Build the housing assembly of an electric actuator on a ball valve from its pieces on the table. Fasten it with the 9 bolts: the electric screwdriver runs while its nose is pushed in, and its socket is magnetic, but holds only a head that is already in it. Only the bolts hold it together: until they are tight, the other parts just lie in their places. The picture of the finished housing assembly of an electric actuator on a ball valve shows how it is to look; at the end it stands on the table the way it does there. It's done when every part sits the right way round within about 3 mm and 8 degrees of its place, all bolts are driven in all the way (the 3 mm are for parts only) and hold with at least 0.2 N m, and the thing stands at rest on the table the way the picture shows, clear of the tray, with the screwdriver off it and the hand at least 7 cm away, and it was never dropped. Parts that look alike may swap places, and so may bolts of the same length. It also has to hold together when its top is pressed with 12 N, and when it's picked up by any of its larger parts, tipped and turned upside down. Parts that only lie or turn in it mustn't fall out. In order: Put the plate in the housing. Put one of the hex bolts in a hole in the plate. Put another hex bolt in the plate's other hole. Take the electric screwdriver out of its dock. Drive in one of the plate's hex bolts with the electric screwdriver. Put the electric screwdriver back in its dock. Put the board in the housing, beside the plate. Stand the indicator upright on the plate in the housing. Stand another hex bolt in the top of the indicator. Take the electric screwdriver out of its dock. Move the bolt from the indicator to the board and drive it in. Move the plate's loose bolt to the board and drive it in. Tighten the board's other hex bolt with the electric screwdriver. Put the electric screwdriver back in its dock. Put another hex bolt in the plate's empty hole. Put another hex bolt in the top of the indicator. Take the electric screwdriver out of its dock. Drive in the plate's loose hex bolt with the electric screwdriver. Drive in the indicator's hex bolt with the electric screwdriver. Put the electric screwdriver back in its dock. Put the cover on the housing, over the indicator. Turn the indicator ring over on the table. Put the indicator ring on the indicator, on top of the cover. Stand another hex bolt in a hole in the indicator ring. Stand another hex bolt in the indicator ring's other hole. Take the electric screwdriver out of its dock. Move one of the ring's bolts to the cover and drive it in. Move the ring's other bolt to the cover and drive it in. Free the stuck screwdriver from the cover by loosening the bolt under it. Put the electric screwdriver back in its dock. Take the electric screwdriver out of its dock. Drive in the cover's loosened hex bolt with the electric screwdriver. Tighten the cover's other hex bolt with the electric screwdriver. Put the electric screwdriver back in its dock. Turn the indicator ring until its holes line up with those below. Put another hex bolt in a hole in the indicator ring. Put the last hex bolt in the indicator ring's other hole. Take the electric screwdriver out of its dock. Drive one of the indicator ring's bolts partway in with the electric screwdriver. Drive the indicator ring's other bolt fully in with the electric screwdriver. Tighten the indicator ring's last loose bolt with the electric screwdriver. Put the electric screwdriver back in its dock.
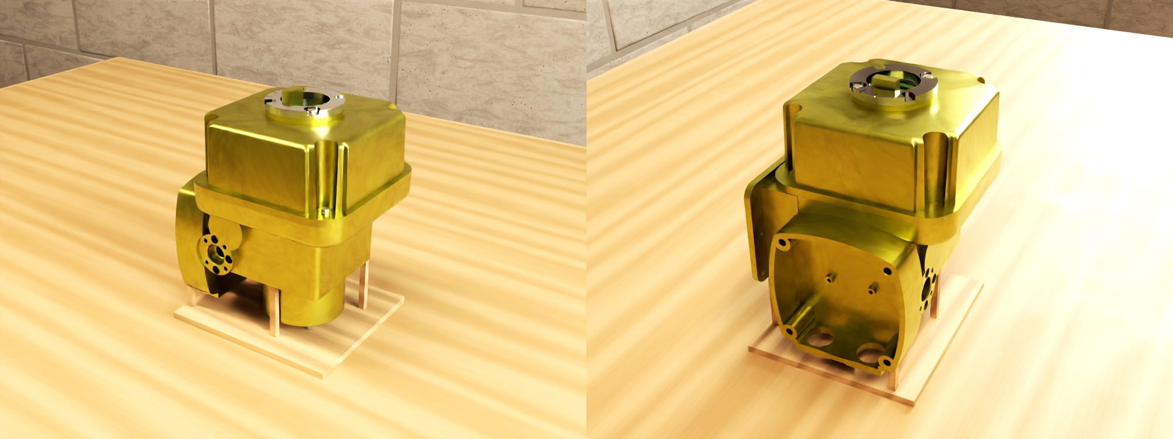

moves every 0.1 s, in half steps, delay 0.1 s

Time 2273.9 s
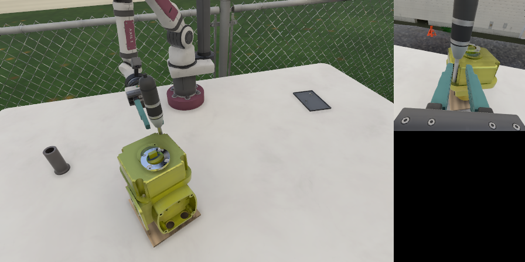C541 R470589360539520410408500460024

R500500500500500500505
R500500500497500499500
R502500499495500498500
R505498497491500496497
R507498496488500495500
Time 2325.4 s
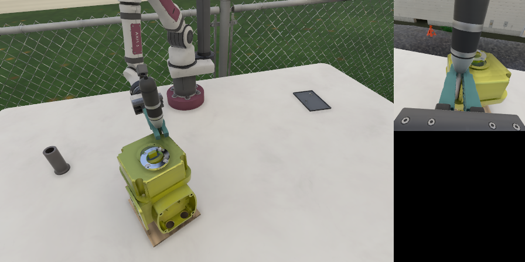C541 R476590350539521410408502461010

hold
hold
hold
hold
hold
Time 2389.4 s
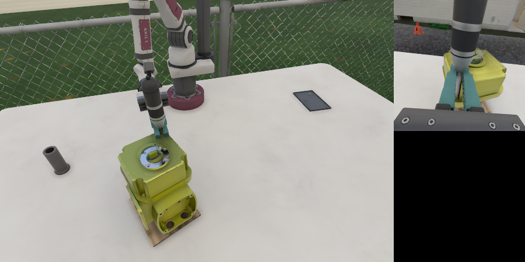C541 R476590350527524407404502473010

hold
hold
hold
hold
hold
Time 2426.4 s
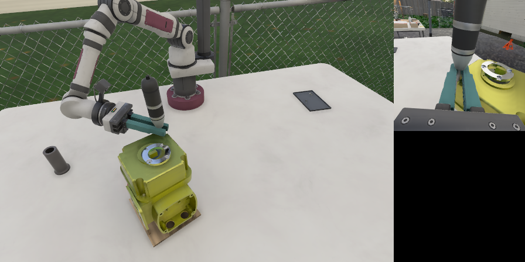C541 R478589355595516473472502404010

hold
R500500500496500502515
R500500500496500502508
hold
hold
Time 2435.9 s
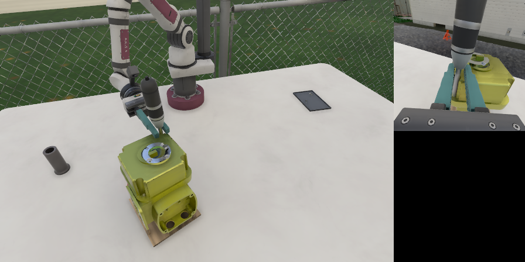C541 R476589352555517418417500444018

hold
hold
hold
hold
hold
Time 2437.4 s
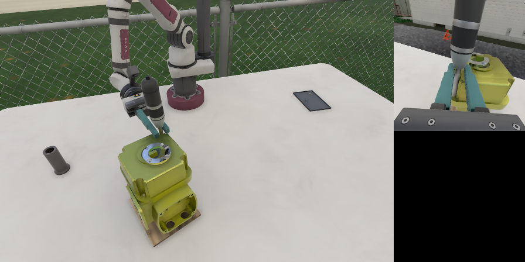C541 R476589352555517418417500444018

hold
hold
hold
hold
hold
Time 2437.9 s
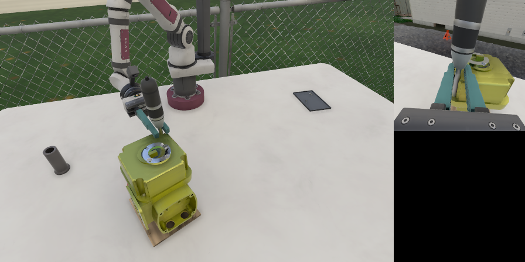C541 R476589352555517418417500444018

hold
hold
hold
hold
hold
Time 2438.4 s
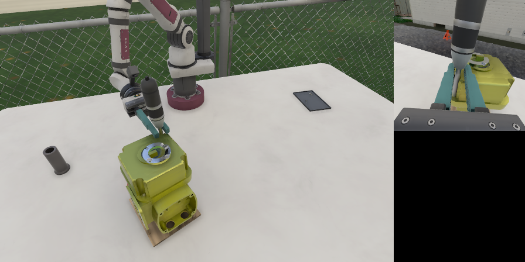C541 R476589352555517418417500444018

hold
hold
hold
hold
hold
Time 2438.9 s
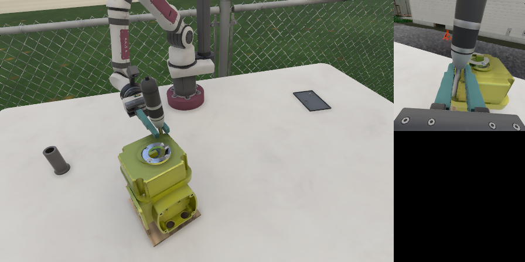C541 R476589352555517418417500444018

hold
hold
hold
hold
hold
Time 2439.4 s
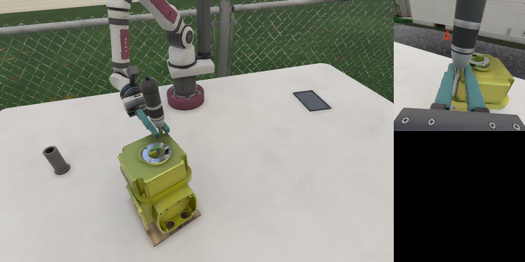C541 R476589352555517418417500444018

hold
hold
hold
hold
hold
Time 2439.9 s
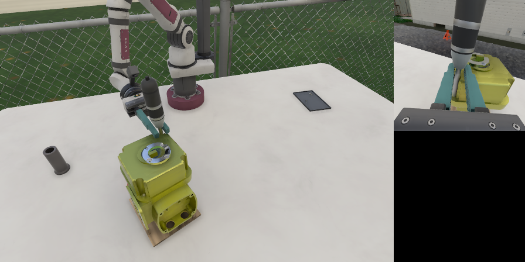C541 R476589352555517418417500444018

hold
hold
hold
hold
hold
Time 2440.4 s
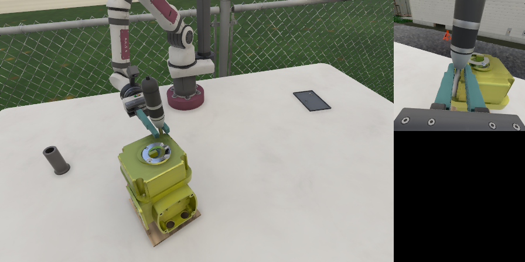C541 R476589352555517418417500444018

hold
hold
hold
hold
hold
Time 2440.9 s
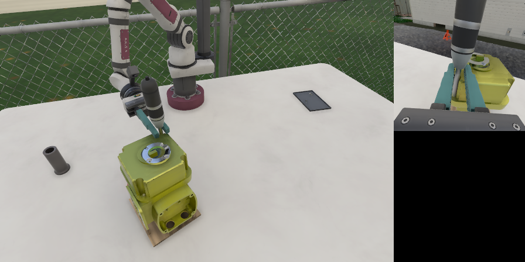C541 R476589352555517418417500444018

hold
hold
hold
hold
hold
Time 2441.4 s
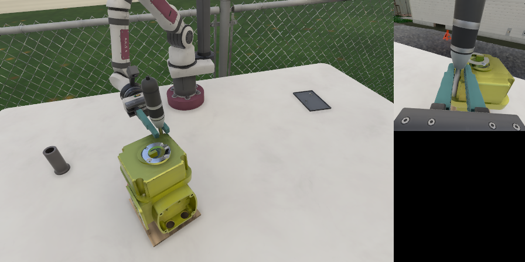C541 R476589352555517418417500444018

hold
hold
hold
hold
hold
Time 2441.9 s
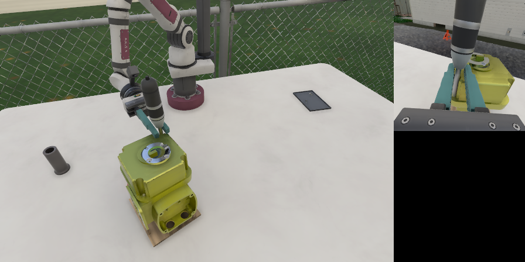C541 R476589352555517418417500444018

hold
hold
hold
hold
hold
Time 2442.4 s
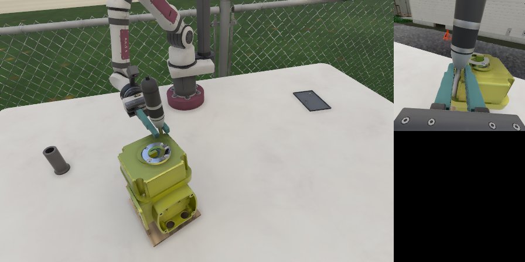C541 R476589352555517418417500444018

hold
hold
hold
hold
hold
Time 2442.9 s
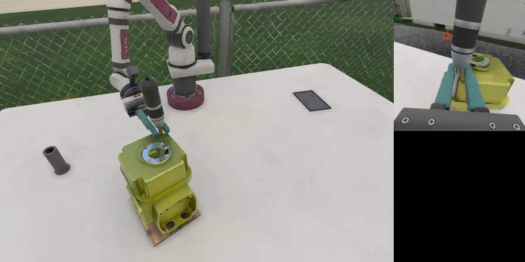C541 R476589352555517418417500444018

hold
hold
hold
hold
hold
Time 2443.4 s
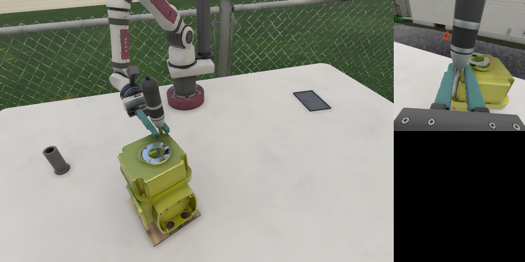C541 R476589352555517418417500444018

hold
hold
hold
hold
hold
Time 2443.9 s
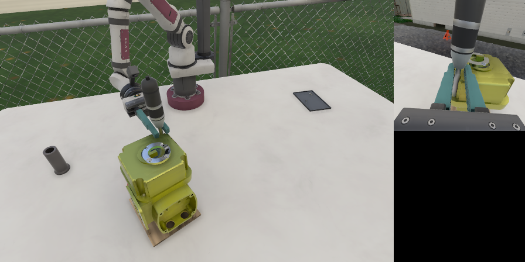C541 R476589352555517418417500444018

hold
hold
hold
hold
hold
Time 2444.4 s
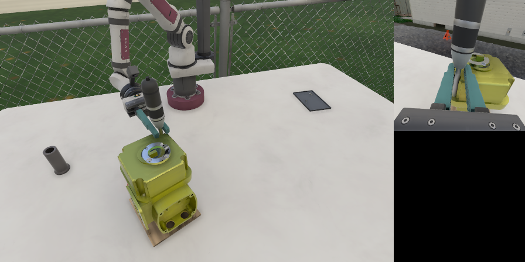C541 R476589352555517418417500444018

hold
hold
hold
hold
hold
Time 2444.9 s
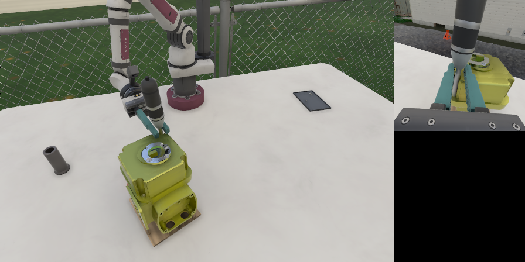C541 R476589352555517418417500444018

hold
hold
hold
hold
hold
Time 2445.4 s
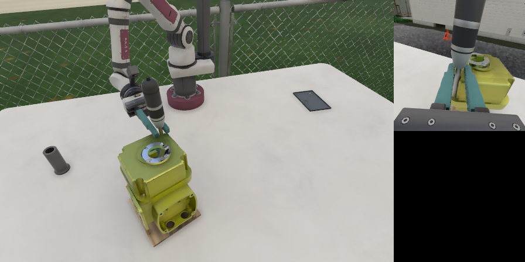C541 R476589352555517418417500444018

hold
hold
hold
hold
hold
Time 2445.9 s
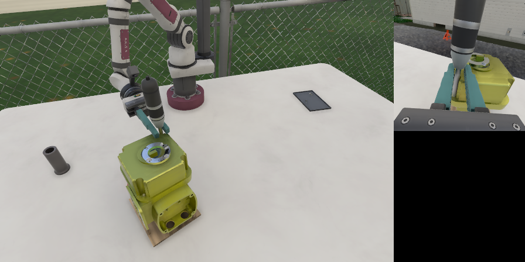C541 R476589352555517418417500444018

hold
hold
hold
hold
hold
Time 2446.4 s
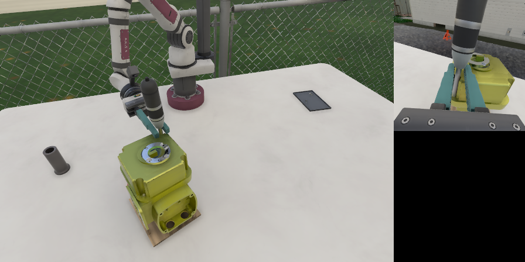C541 R476589352555517418417500444018

hold
hold
hold
hold
hold
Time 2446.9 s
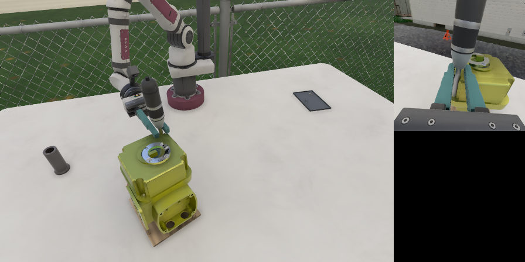C541 R476589352555517418417500444018

hold
hold
hold
hold
hold
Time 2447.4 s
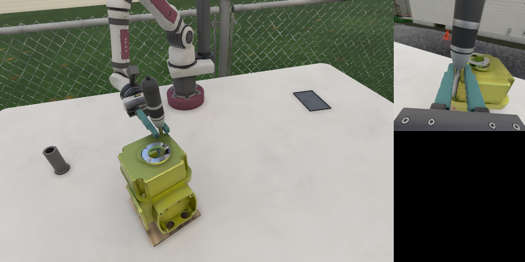C541 R476589352555517418417500444018

hold
hold
hold
hold
hold
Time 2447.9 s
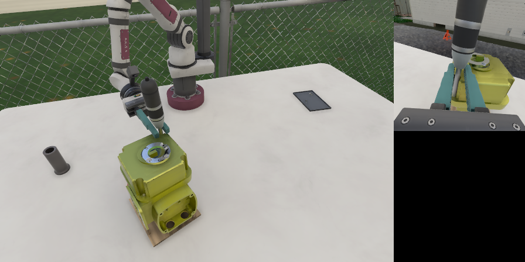C541 R476589352555517418417500444018

hold
hold
hold
hold
hold
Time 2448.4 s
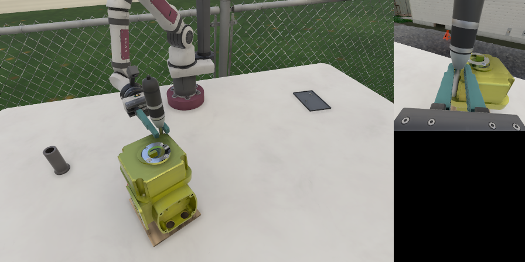C541 R476589352555517418417500444018

hold
hold
hold
hold
hold
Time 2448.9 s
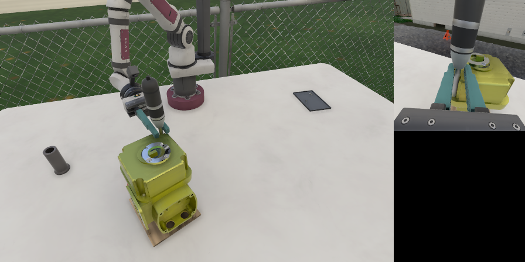C541 R476589352555517418417500444018

hold
hold
hold
hold
hold
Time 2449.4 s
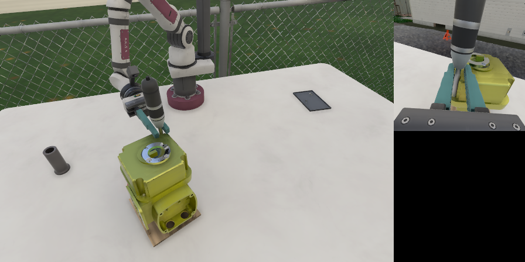C541 R476589352555517418417500444018

hold
hold
hold
hold
hold
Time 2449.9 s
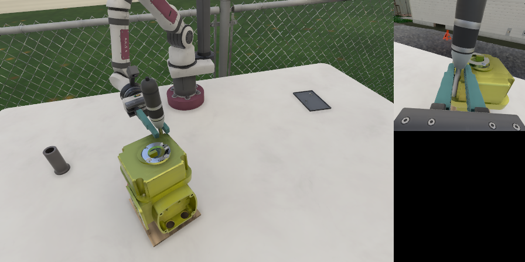C541 R476589352555517418417500444018

hold
hold
hold
hold
hold
